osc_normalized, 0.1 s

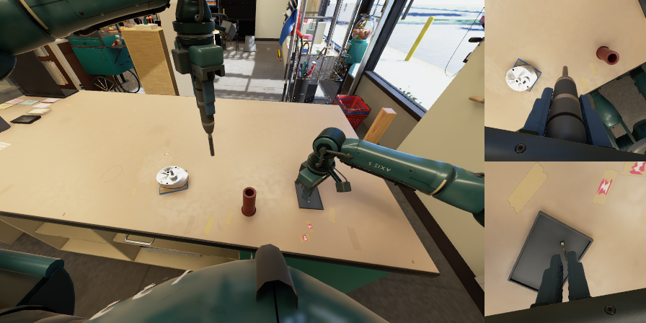R 471 -154 35, -1 0 -100, -70 71 0, 8. L 471 146 321, -1 1 -100, -71 -71 0, 32. Base. Camera 111 11 500, 72 10 -69, 14 -99 0

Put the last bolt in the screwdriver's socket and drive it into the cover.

[0.000, 0.000, -0.015, 0.000, 0.000, 0.000, 0.84, 0.000, 0.000, 0.000, 0.000, 0.000, 0.000, 1.00, 0.000, 0.000, 0.000]
